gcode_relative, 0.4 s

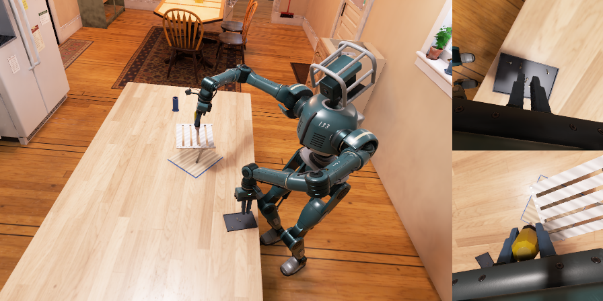R 550 -343 315, 26 -4 -96, -47 -88 -9, 28. L 494 100 89, 13 26 -96, 97 -21 8, 12. Base. Camera 1070 781 1180, -41 -65 -64, -88 47 9

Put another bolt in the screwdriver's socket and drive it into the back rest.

T1 G91 G1 X3.6 Y-19.7 Z-23.0 A-4.9 B0.0 C-0.1 S14.5
T2 G91 G1 X-3.2 Y22.2 Z-48.6 A8.9 B1.8 C-3.2 S11.7
